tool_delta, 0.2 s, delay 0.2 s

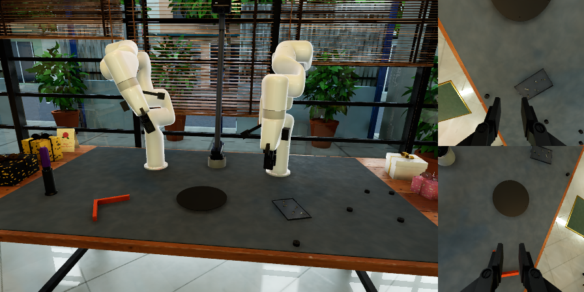R -263 217 977, 40 92 -2, 35 -17 -92, 25. L 180 304 851, 0 100 1, 40 0 92, 33. Camera 528, 0 29 96, 100 -2 0

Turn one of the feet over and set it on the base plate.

R459511520493517544500 L445452564501500441500
